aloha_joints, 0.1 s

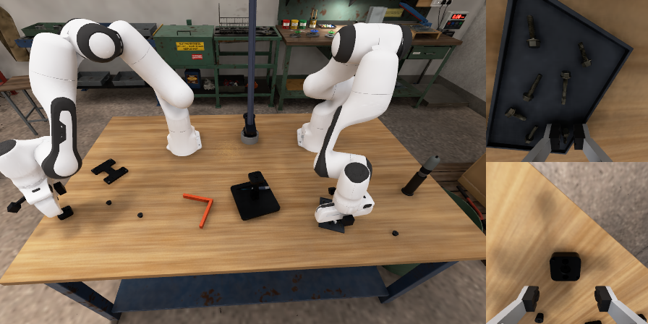R joints -52 30 5 121 -6 29 -170, 458 -778 64, 0 -1 -100, -79 -62 0, 65. L joints 10 28 -4 135 -18 19 28, 547 312 18, -1 14 -99, -7 99 14, 15. Camera 991 -105 770, -72 5 -69, 6 100 1
[0.180, 0.495, -0.077, 2.357, -0.318, 0.333, 0.484, 0.19, -0.908, 0.527, 0.094, 2.108, -0.101, 0.508, -2.968, 0.81]

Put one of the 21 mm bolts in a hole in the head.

[0.180, 0.495, -0.077, 2.357, -0.318, 0.334, 0.483, 0.14, -0.908, 0.527, 0.094, 2.108, -0.101, 0.509, -2.968, 0.81]
